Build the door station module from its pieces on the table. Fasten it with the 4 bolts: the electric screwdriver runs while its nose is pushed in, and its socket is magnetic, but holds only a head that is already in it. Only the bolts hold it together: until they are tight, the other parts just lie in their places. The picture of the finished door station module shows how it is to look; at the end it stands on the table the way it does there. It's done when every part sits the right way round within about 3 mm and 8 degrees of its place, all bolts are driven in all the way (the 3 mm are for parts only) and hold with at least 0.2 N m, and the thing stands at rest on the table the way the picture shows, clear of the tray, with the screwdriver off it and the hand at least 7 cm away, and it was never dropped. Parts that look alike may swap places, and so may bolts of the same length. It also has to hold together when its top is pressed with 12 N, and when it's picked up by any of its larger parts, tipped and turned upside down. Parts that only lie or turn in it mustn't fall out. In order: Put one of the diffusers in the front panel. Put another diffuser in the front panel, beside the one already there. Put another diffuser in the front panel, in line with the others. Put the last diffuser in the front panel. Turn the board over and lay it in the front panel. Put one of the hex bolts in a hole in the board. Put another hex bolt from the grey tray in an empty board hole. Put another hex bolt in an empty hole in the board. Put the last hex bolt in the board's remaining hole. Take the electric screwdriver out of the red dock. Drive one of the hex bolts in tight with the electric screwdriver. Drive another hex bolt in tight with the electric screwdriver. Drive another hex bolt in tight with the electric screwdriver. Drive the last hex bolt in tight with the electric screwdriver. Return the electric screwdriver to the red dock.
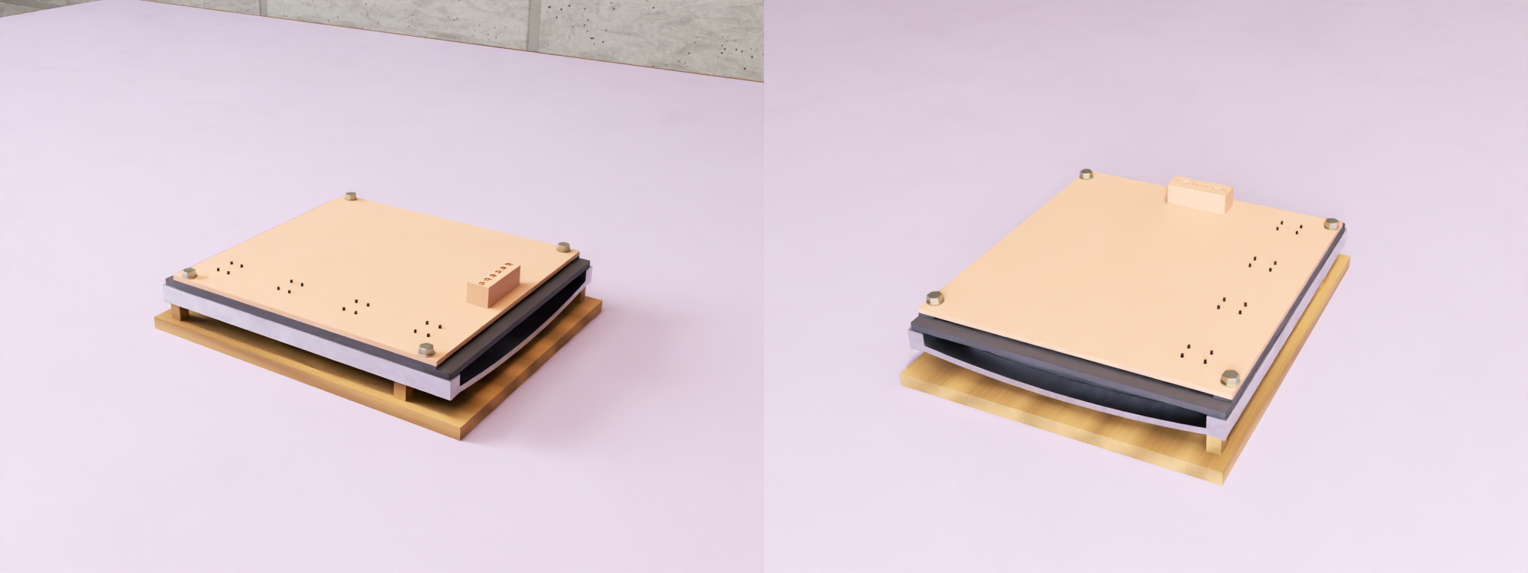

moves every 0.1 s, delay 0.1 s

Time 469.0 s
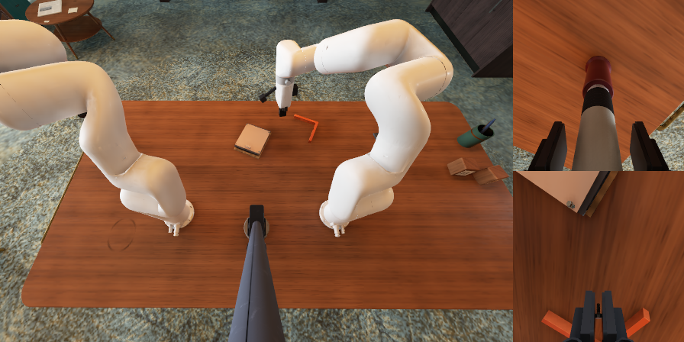C565 R532667405507598484487517598005e572564327 L336648389500600500414500448051e416559323

R453500476506506491500
R454501475506506492500
R453501475506506492500
R452503475505505492500
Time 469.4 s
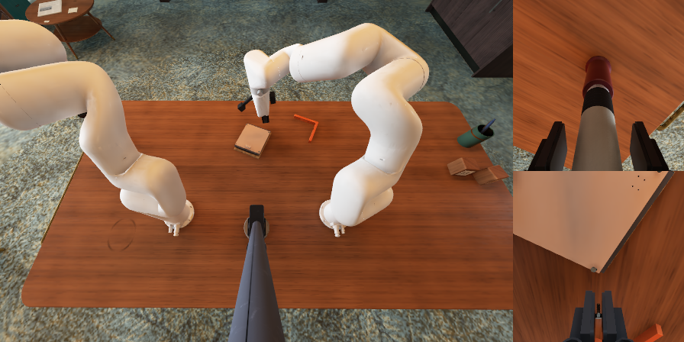C565 R512667395519598490497510599005e564565326 L336648389500600500414500448051e416559323

R452504476505504493500
R452507477504504494500e469517501
R453509477503503496500
R457515478502502497500
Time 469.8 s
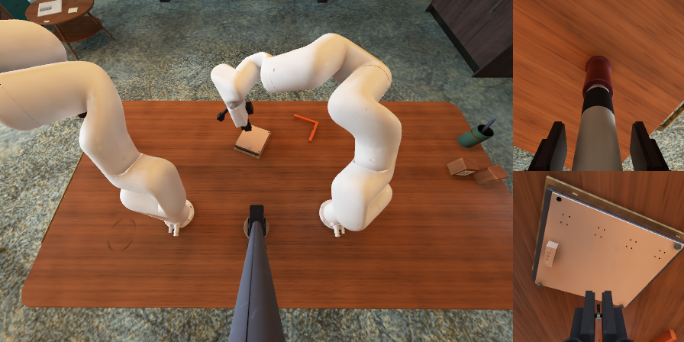C565 R491669385528596495505504600005e552571326 L336648389500600501414500448051e416559323

R466523483
R478527489501500499500
R489523495
R497515499
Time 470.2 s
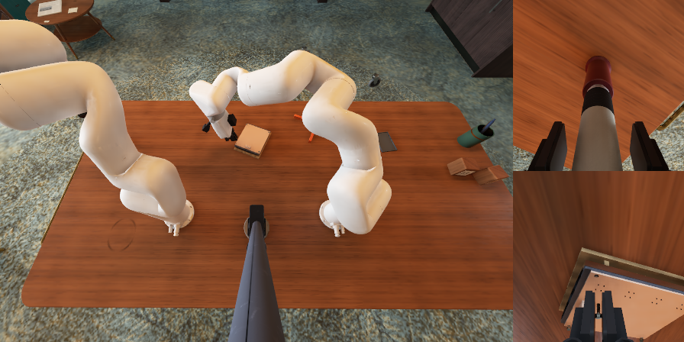C565 R476678377532595496507501600005e542580328 L336648389500600501414500448051e416559323

R501507501
hold
hold
hold
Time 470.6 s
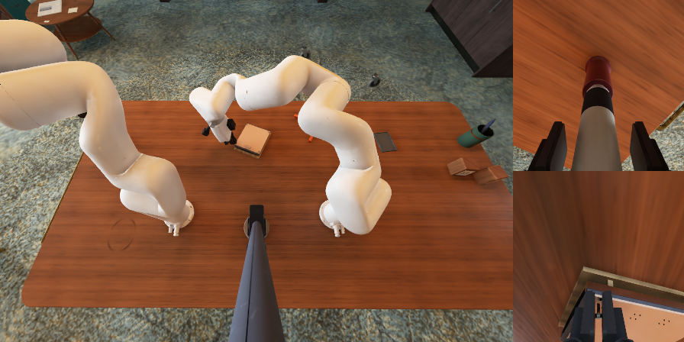C565 R476682377532595497506501600005e541581328 L336648389500600501414500448051e416559323

hold
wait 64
R500501500
R500502500
R501503500
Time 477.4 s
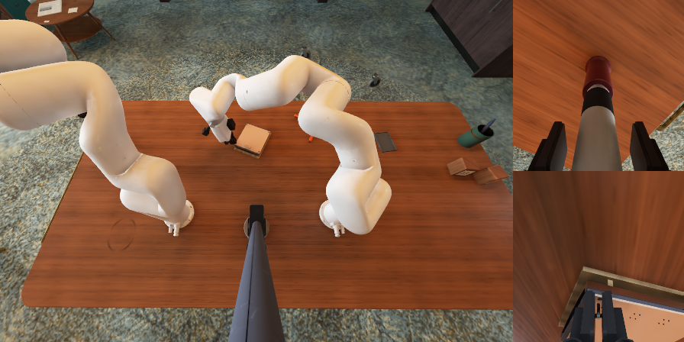C565 R475682377531595497506501600005e541581328 L336648389500600500414500448051e416559323

R501503501
R501503501
hold
R500502500
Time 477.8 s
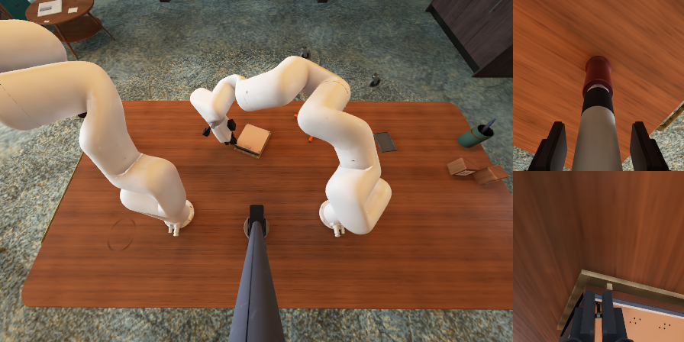C565 R476683377531595497506501600005e540581329 L336648389500600500414500448051e416559323

R500503500
R501504500
hold
R501503500
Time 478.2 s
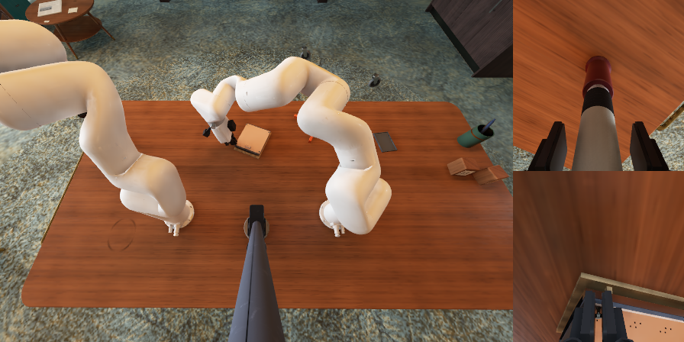C565 R476684377531595497506501600005e540582329 L336648389500600500414500448051e416559323

hold
hold
hold
R501503501
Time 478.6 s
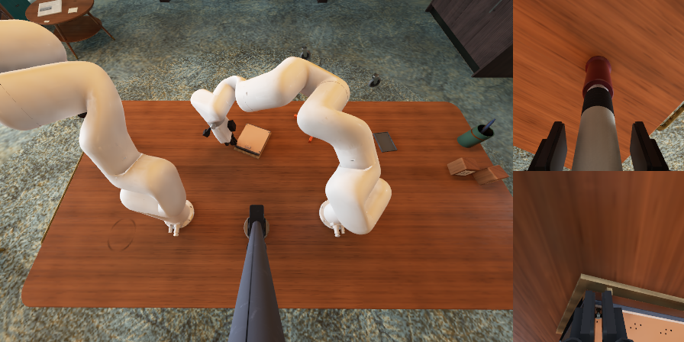C565 R476684377531595497506501600005e540582329 L336648389500600500414500448051e416559323

hold
hold
hold
hold
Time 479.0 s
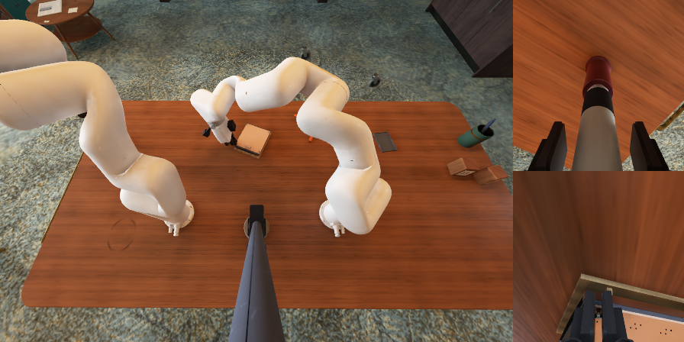C565 R476684377531595497506501600005e540582329 L336648389500600500414500448051e416559323

hold
hold
hold
Re503500504
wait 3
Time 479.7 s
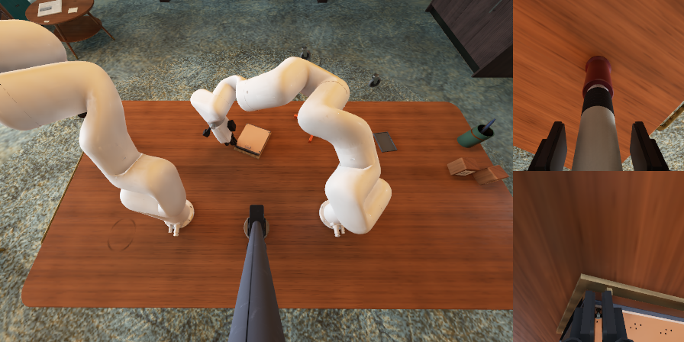C565 R476684377531595497507501600005e541582330 L336648389500600500414500448051e416559323

hold
hold
hold
hold
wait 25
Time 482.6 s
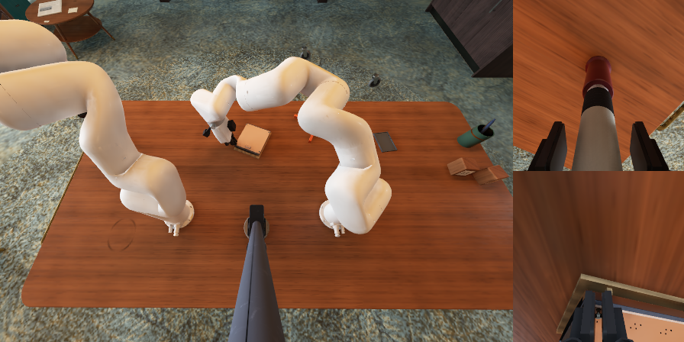C565 R476684377531595497507501600005e541582330 L336648389500600501414500448051e416559323

hold
hold
hold
hold
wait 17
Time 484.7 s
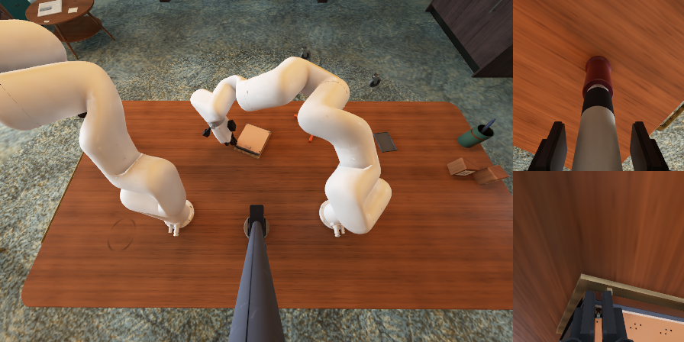C565 R476684377531595497507501600005e541582330 L336648389500600501414500448051e416559323

hold
R501502500
R501501500
R501500500
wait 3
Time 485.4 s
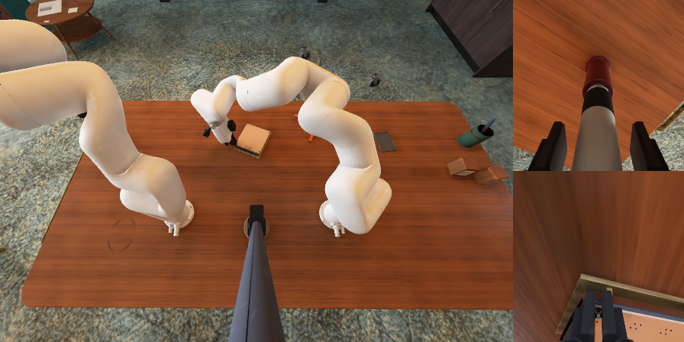C565 R476684377531595497506501600005e541582330 L336648389500600500414500448051e416559323

hold
hold
hold
hold
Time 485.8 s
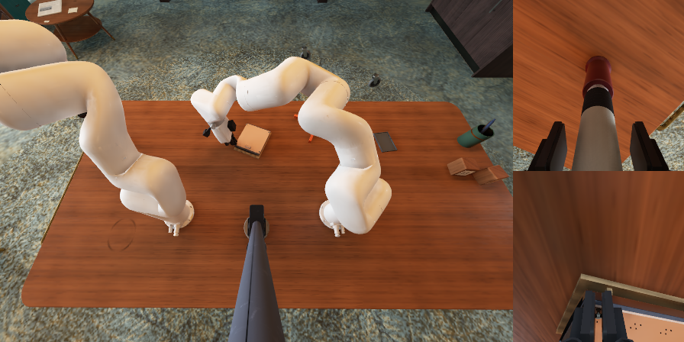C565 R476684377531595497506501600005e541582330 L336648389500600500414500448051e416559323

hold
hold
hold
hold
hold
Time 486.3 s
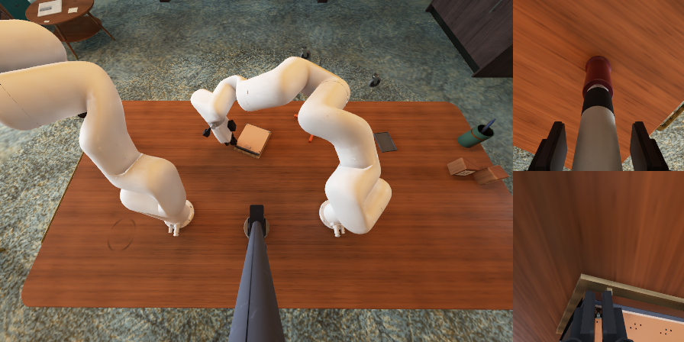C565 R476684377531595497506501600005e541582330 L336648389500600500414500448051e416559323

hold
hold
hold
hold
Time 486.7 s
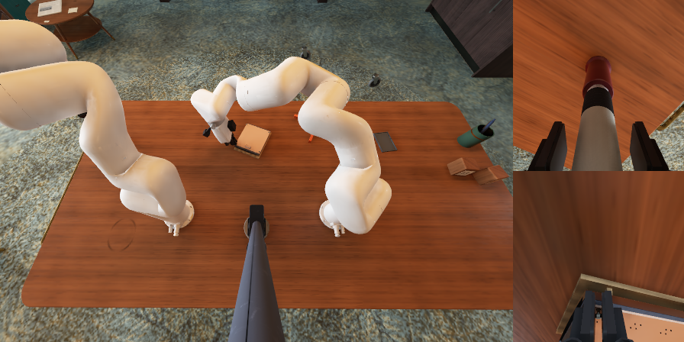C565 R476684377531595497506501600005e541582330 L336648389500600500414500448051e416559323

hold
hold
hold
hold
hold
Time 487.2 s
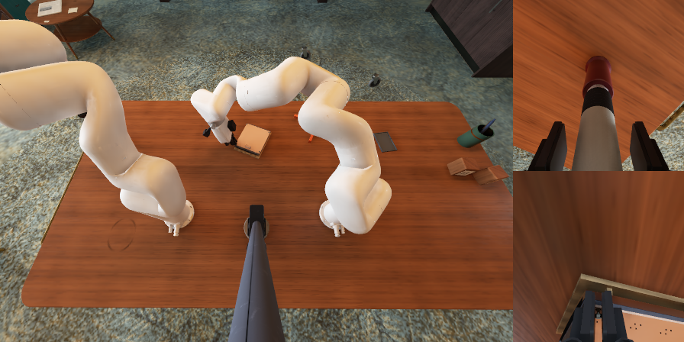C565 R476684377531595497506501600005e541582330 L336648389500600500414500448051e416559323

hold
hold
hold
hold
hold
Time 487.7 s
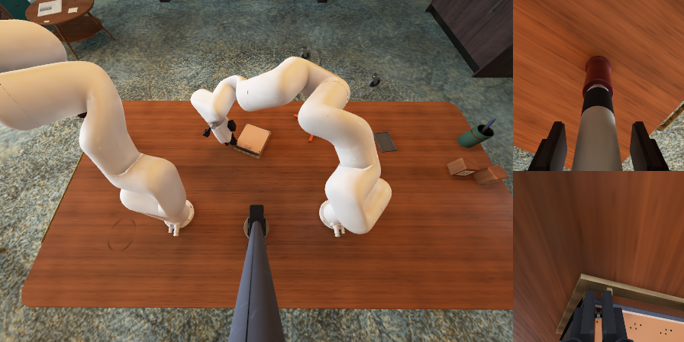C565 R476684377531595497506501600005e541582330 L336648389500600500414500448051e416559323

hold
hold
hold
hold
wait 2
